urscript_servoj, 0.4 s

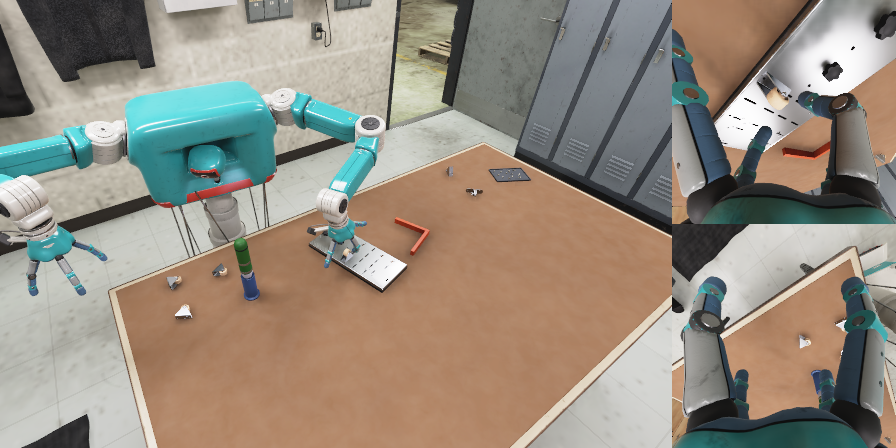R joints 71 86 -55 107 -79 97 110, 421 -400 253, 0 0 -100, -33 94 0, 126, tips 0 -73 123, 72 0 123, 0 72 123, -72 0 123. L joints 74 54 -79 96 -99 94 -101, 459 301 78, -11 29 -95, -93 -37 -1, 42, tips 0 28 124, 96 0 109, 0 -28 124, -92 0 112. Torso joints 407. Base. Camera 1217 -114 895, -68 34 -65, 45 90 0
servoj([1.2403, 1.5026, -0.9528, 1.8671, -1.3707, 1.6861, 1.9141]) # right
rq_move(0) # right
set_thumb([0.000, -0.073, 0.123]) # right
set_index([0.072, 0.000, 0.123]) # right
set_middle([0.000, 0.072, 0.123]) # right
set_ring([-0.072, 0.000, 0.123]) # right
servoj([1.2888, 0.9494, -1.3829, 1.6730, -1.7306, 1.6411, -1.7675]) # left
rq_move(169) # left
set_thumb([0.000, 0.028, 0.124]) # left
set_index([0.096, 0.000, 0.109]) # left
set_middle([0.000, -0.028, 0.124]) # left
set_ring([-0.092, 0.000, 0.112]) # left
set_torso([0.407])
set_base([0.000, 0.000, 0.0000])

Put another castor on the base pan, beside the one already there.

servoj([1.3303, 0.9785, -1.3580, 1.6993, -1.6874, 1.6868, -1.7694]) # left
set_middle([0.000, -0.028, 0.123]) # left
set_ring([-0.096, 0.000, 0.108]) # left
set_base([0.000, 0.000, -0.0002])
